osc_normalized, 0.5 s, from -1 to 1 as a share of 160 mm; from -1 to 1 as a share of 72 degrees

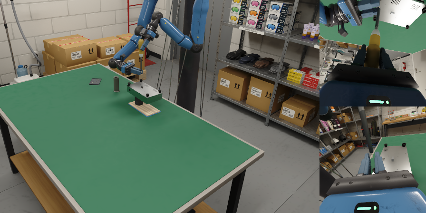R 404 27 212, -32 95 -8, 95 32 0, 16. L 408 35 387, 62 -2 -79, 3 100 -1, 39. Base. Camera 1559 1483 965, -60 -64 -48, -75 67 3

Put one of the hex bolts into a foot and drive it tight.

[0.002, -0.028, -0.018, -0.034, -0.009, 0.000, 0.24, 0.003, 0.000, -0.025, 0.000, 0.000, 0.000, 1.00, 0.000, 0.000, 0.000]
